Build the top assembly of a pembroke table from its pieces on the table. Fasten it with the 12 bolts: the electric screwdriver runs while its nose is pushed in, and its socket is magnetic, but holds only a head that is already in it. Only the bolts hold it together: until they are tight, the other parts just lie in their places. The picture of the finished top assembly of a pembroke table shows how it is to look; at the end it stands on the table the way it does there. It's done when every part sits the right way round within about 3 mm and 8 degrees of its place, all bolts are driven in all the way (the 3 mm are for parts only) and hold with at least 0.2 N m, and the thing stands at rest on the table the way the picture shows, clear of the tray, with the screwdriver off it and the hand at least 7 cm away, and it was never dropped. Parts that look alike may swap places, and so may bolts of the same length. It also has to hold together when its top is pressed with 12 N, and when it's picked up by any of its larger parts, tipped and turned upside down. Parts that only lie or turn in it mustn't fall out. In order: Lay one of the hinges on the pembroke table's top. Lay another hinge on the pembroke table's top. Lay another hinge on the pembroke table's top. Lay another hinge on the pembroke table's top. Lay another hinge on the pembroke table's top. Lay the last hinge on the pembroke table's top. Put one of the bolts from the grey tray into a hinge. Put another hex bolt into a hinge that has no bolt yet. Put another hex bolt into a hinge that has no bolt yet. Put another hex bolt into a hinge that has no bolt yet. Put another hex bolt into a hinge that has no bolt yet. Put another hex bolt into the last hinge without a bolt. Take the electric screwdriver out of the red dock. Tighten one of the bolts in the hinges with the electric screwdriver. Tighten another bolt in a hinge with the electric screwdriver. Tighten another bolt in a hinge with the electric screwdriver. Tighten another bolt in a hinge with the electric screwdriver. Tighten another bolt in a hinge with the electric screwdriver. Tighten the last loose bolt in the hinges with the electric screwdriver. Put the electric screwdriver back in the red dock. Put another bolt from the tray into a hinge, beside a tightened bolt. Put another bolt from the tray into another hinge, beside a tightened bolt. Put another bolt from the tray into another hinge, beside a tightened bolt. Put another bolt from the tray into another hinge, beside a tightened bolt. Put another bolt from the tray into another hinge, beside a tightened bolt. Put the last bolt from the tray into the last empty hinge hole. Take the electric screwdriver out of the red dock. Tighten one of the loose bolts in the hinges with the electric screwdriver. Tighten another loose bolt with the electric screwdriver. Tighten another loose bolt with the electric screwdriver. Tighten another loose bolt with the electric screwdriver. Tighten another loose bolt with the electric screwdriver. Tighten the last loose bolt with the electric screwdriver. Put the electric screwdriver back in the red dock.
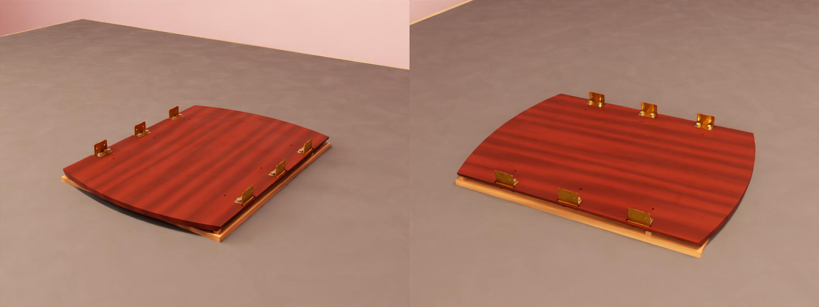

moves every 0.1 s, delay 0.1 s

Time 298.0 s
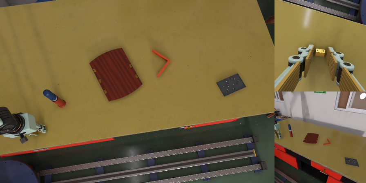C572 R360803290500600500404500473036e328607263

hold
R500499500
R500496500
R500490500
R500484500
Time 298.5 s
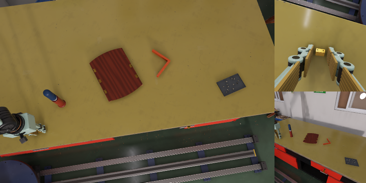C572 R360801290500600500404500473036e328607263

R500481500499500500500
R500483500497500500500
R499488501494500499505
R499495502489500497500
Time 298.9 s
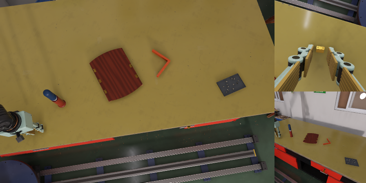C572 R360794290501600498404500473036e323603259

R499499504485500496500
R499501505482500495500
R499501505481500494500
R499501505481500494500
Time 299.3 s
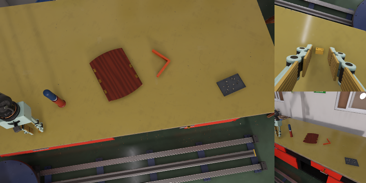C572 R359793291506597478404499473041e319605269

R499501504481500494500
R499501504480500494500
R499502504480500494500
R499502504481499494500
